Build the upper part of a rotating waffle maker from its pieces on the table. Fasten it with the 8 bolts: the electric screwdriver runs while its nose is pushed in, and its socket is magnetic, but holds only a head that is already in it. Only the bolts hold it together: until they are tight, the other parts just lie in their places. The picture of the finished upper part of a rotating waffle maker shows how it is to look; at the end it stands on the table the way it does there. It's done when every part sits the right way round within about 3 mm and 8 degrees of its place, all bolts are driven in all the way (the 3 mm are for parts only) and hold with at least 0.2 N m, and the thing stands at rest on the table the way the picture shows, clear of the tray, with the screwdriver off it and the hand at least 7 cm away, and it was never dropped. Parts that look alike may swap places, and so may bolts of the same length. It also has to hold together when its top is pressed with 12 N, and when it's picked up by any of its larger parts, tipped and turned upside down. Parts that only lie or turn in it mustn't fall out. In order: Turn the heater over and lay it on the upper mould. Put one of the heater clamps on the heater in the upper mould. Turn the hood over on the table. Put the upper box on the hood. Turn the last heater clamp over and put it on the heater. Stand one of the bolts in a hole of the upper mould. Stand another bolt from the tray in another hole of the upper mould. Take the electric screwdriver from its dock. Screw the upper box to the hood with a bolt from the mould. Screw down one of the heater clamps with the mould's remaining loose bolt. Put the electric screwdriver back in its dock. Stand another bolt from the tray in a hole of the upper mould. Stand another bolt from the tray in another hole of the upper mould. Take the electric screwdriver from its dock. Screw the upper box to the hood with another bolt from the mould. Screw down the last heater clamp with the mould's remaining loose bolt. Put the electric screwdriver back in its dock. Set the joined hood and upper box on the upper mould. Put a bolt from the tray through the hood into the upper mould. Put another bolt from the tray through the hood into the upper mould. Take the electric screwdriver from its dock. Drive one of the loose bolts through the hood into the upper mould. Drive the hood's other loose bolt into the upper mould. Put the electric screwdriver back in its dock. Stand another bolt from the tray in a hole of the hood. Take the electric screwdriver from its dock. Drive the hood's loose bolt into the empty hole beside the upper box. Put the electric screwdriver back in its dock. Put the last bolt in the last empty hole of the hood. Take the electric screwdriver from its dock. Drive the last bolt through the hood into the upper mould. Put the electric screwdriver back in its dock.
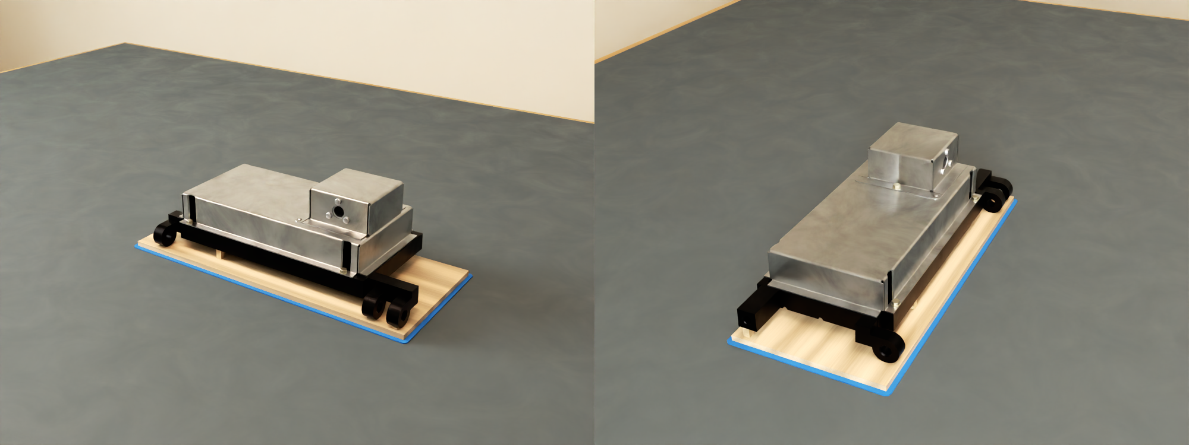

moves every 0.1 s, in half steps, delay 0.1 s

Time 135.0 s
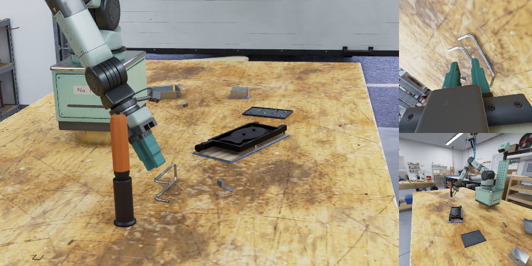C518 R475630584541590485439539569022e413508617

R508496491519526521500
R506496492518528520500
R506496492518528520500
R506496492515528520500
R508494491513528521500
